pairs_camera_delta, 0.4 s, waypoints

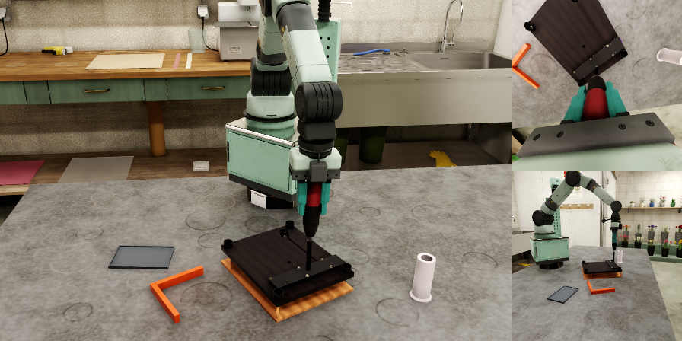R 115 75 1015, -1 91 41, 100 -3 8, 34. Camera 712, 0 -92 -40

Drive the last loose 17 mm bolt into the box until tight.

position x=-39 y=-1 z=-23 rotation rx=-0.1 ry=+0.2 rz=+0.0 grip=-32
